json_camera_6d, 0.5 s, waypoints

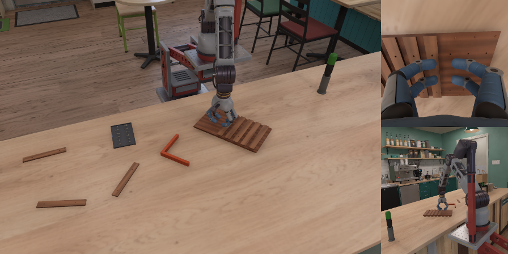R 139 -21 1381, 0 76 66, -84 -35 41, 26, tips 18 -21 131, 18 21 130, -18 21 131, -18 -21 131. Base. Camera 928, 0 -75 -66
{"arm": {"position": [0.139, -0.021, 1.381], "rotation": [-0.544, 0.552, -0.633, -0.839, -0.354, 0.412], "gripper": 0.026, "thumb": [0.018, -0.021, 0.131], "index": [0.018, 0.021, 0.130], "middle": [-0.018, 0.021, 0.131], "ring": [-0.018, -0.021, 0.131]}, "base": [0.000, 0.000, 0.000]}

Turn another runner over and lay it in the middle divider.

{"arm": {"position": [0.138, -0.021, 1.381], "rotation": [-0.544, 0.552, -0.632, -0.839, -0.354, 0.412], "gripper": 0.026, "thumb": [0.018, -0.021, 0.131], "index": [0.018, 0.021, 0.131], "middle": [-0.018, 0.020, 0.131], "ring": [-0.018, -0.021, 0.131]}, "base": [-0.001, -0.100, 0.000]}
